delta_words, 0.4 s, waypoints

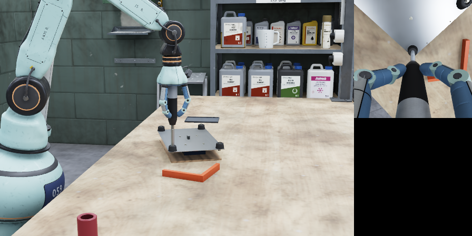R -17 319 1559, 0 100 -1, 41 -1 -91, 24, tips 0 -20 146, 17 9 146, -18 11 147. Base. Camera 1244, 0 21 98, 100 1 0

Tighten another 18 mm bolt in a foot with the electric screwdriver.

R left 1 up 4 tipaway 0 close 15t500528483i465481471m535479471 B500500500
